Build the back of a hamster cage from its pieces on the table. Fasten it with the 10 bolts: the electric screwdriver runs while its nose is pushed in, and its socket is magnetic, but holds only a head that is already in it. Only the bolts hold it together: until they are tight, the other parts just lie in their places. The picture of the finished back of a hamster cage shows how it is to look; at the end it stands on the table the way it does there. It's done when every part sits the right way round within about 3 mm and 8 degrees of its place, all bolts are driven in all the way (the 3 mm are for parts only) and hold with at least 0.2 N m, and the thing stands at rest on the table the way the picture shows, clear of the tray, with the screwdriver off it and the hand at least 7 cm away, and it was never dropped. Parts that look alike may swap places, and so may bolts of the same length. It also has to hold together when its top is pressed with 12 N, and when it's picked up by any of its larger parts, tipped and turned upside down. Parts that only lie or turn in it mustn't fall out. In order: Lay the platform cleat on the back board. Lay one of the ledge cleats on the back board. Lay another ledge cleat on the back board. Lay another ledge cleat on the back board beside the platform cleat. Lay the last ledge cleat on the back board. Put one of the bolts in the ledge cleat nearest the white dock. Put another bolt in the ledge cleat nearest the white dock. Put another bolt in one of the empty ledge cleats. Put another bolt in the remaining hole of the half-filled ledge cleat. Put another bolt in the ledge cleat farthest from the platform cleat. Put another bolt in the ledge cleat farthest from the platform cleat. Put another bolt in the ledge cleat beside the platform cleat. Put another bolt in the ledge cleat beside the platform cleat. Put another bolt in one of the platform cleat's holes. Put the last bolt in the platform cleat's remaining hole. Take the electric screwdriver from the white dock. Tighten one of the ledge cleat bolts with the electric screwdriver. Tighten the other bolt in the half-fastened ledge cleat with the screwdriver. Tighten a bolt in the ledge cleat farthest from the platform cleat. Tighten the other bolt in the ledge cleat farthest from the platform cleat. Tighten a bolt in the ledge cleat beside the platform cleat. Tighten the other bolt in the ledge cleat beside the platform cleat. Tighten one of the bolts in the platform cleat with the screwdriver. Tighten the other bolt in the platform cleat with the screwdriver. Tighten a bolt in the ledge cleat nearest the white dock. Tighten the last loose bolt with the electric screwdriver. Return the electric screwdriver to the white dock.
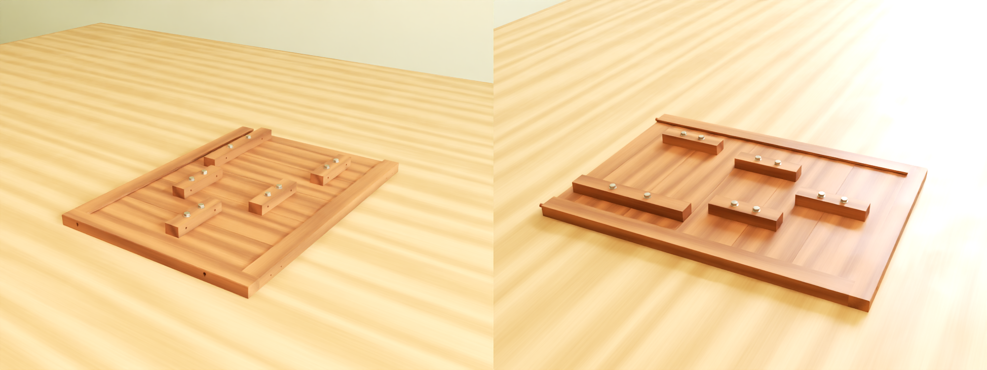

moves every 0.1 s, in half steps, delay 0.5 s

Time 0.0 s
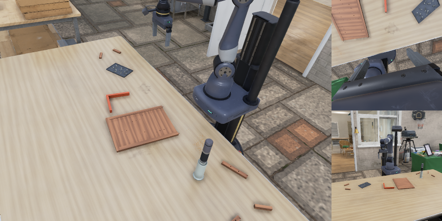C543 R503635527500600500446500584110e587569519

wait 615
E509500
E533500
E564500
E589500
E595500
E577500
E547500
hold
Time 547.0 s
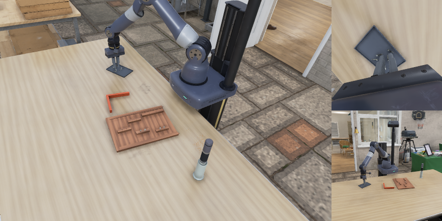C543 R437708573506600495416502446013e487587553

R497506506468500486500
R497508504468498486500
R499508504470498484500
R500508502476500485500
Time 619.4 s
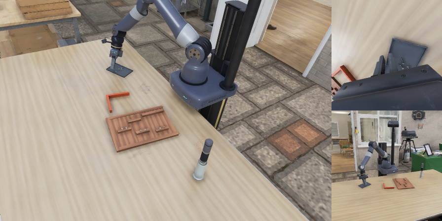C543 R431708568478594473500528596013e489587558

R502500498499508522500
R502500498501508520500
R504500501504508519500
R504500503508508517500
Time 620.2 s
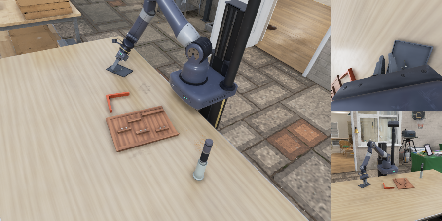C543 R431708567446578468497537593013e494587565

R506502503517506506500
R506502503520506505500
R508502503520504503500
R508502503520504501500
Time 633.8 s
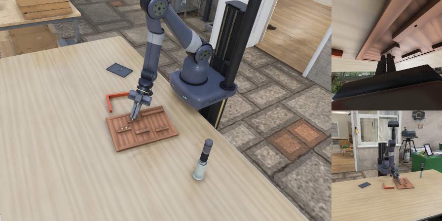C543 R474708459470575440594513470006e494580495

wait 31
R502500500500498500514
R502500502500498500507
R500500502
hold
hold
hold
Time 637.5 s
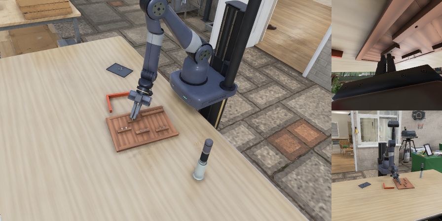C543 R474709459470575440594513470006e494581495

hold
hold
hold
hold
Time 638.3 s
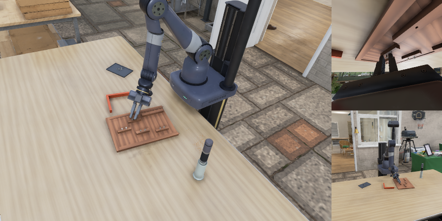C543 R474709459471575440595513471013e493581495

hold
hold
hold
hold
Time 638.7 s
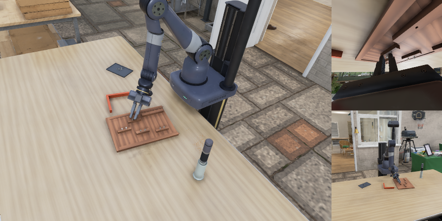C543 R474709459471575440595513471013e493581495

hold
hold
hold
hold
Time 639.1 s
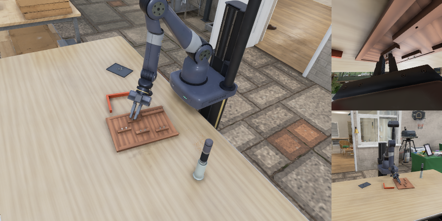C543 R474709459471575440595513471013e493581495

hold
hold
hold
hold
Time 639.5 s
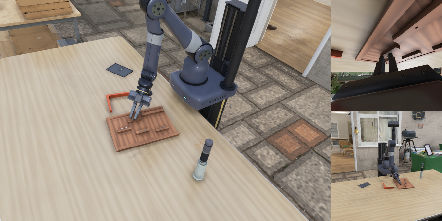C543 R474709459471575440595513471013e493581495

hold
hold
hold
hold
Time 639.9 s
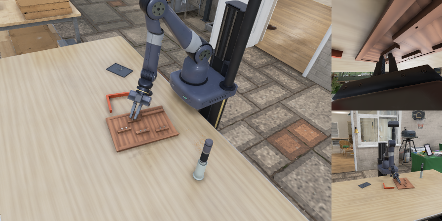C543 R474709459471575440595513471013e493581495

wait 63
R500494500
R500490502
R499486506
R498480514502498502500
R492474527503492506500
R486470543505486511500
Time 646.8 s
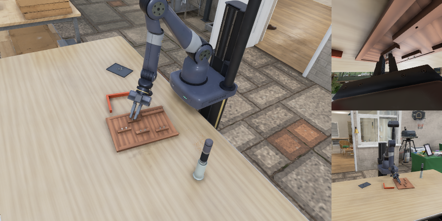C543 R474709459471575440595513471013e493581495

R480472562506480515500
R476476575508476519500
R472480589511470522500
R469482595515468526500
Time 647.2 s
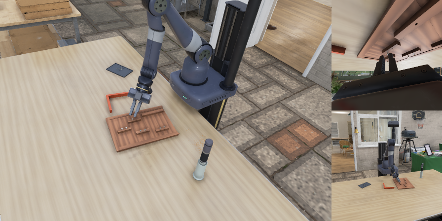C543 R474705461471575440595515472013e495578498

R467484598516464528500
R467484598518462529500
R465486598520460529500
R467488596524456529500
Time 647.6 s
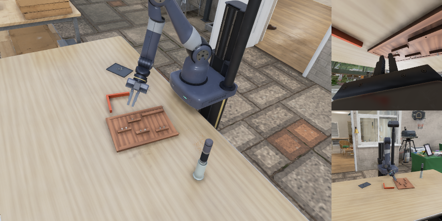C543 R469700475471574440595528489013e496573511

R469494597527454528500
R469500595529454526500
R470508591529452522500
R470512589532450518500
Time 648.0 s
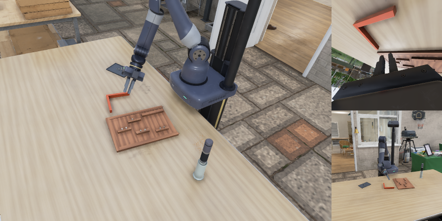C543 R462696497472576441586547519013e498570528

R472518587532450516500
R476520588532448514500
R476522588533448510500
R476522588533446506500
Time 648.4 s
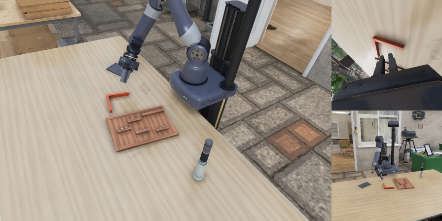C543 R455695517475581447563555555013e501569539

R476522588534446504500
R474520589536444505500
R476520586536446501500
R477520584534448499500
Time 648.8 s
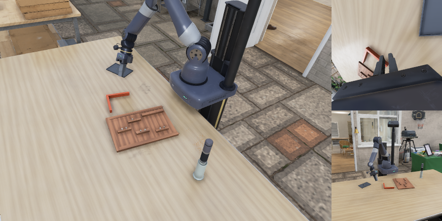C543 R449699537483590459529544585013e499573545

R480516572529456498500
R484512558523466497500
R489508539517476496500
R493506523510484497500
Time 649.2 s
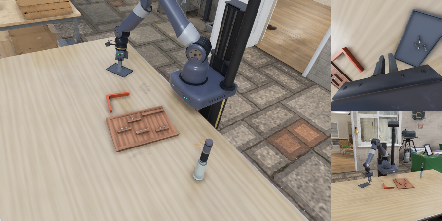C543 R443704556493597478489521597013e494578549

R497502510506492499500
hold
hold
hold
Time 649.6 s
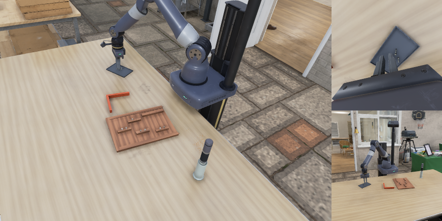C543 R439707572499600497459502591013e489584552

hold
hold
hold
hold
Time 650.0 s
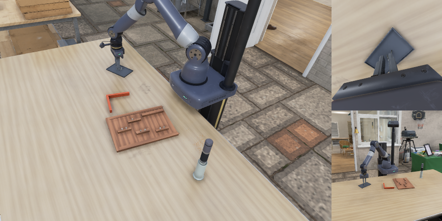C543 R439708573500600500456500590013e489584552

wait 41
R502500498498498502500
R504502499494496503500
R506502501487494506500
R506502499478492511500
R506502499474492515500
R508504499473492519500
R508504499475492521500
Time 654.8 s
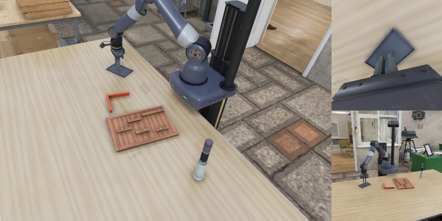C543 R439708573499600498455501589013e489584552

R506502499479492523500
R506502501480492526500
R506502503482494526500
R506502503486496526500
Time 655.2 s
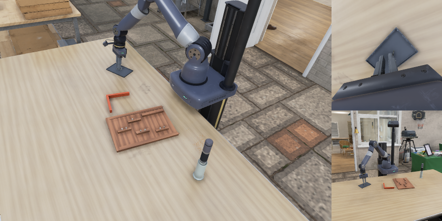C543 R440709573491598482449511586013e491585557

R506502503488498529500
R506500503490498529500
R505500505494500529500
R505504505499502526500
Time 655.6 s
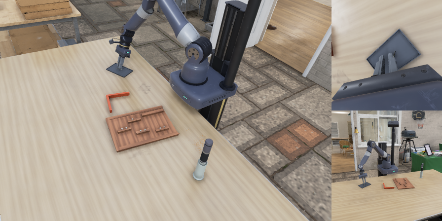C543 R441710573476591466442514580013e494586565

R506506503499502520500
R504506501500502514500
R502508500501504508503
R500508500502506502500
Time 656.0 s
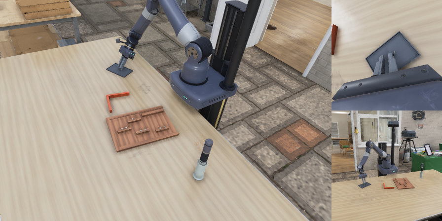C543 R442710574456579459439507579013e498588573

R500506498500508500495
R502502498500510500500
R502500498500514500500
R501498496500514500500
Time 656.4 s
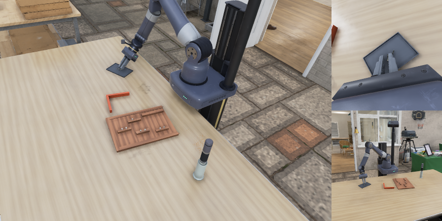C543 R443711575447574459440500580013e499590576

R503498496500514500500
R502498498500512500500
R502500498500510500500
R500500498500508500500
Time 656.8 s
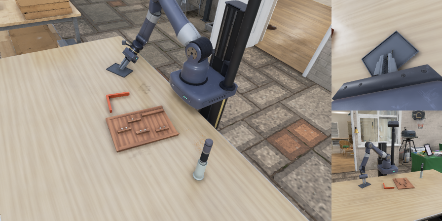C543 R443713575444574463445500584010e499591576

R500502498
R500504498500502500500
R500504500
R500504500
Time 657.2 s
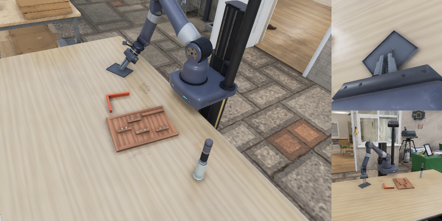C543 R443713575440574469454500589010e499589575

hold
hold
R500500498500500500490
hold
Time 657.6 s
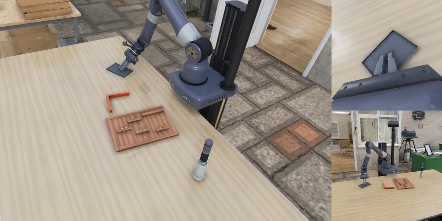C543 R443713575439574471457500590010e498589574

hold
hold
hold
hold
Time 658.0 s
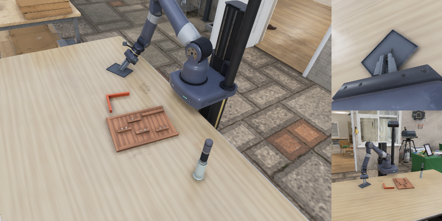C543 R443714575439574471457500590010e498590574

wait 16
R502496500
R502490498
R503480490496504497500
R507474479491508495500
R511470463483516490500
R515466448474522486500
R519464430466530481500
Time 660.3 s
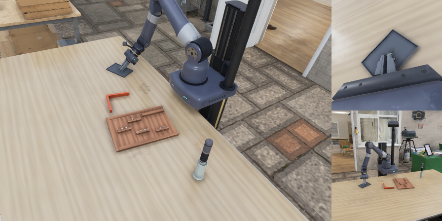C543 R443714575439574471457500590006e498590574

R525468417461534475500
R529470407459538472500
R531470403458538470500
R531468401458538470500
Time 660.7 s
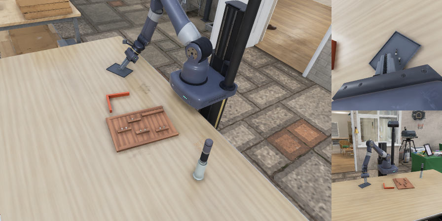C543 R444709570441575470463508593006e500585571

R533468402460536468500
R533472404462534469500
R531476403464532467500
R529482405466530465500
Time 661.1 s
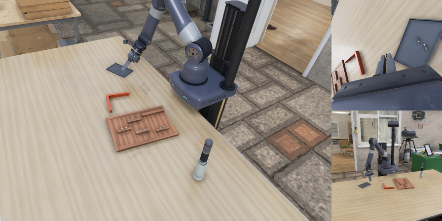C543 R449701553445575464491538592006e502576561

R531490403467530463500
R533500404467528459500
R533508404471526458500
R533512406473524458500
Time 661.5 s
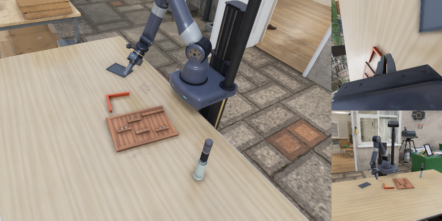C543 R457694529452575455531563571006e505568546

R533514406476524456500
R533514407480522455500
R533514407484522455500
R532516411485522458500
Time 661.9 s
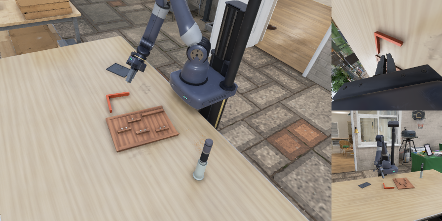C543 R463693511461575447559564549006e505566537

R529518417487520460500
R523520430490516466500
R517522446493512475500
R513524463496510483500
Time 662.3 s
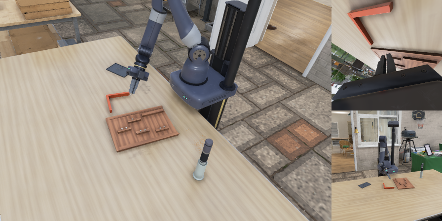C543 R470696490476576439584547526006e500568525

R507520479499506490500
R503514492
R502510500
hold
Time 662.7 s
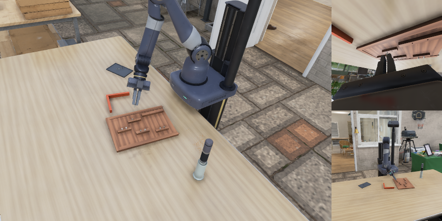C543 R476700472489576435597522510006e496572513

R500500500
hold
hold
hold
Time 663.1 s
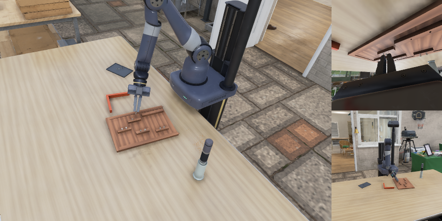C543 R478705467493576435599513505006e492577508

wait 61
R503500496498502498500
R503502490499502494500
R502504482502500488500
R503504478504500486500
R504506482504500488500
R504508488501500492500
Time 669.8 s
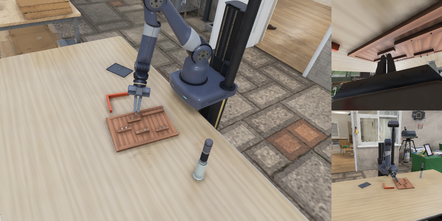C543 R478705467493576435599513505006e492577508

R503508496
R500506498
R500504500
R500504502
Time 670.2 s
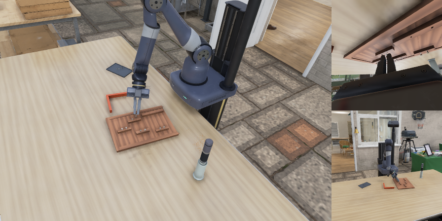C543 R478706463498576436600506504006e492578505

R502504502
R502504500
hold
R500500502
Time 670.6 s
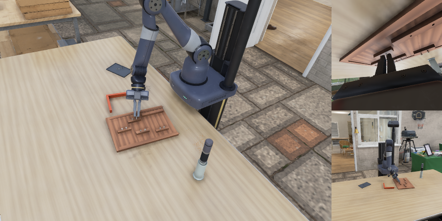C543 R479708461501577436600502504006e491580503

R500500502
hold
hold
hold
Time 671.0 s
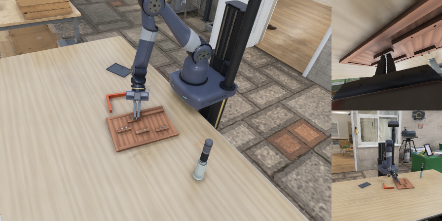C543 R479709461501577436600502504006e490580503

hold
hold
hold
hold
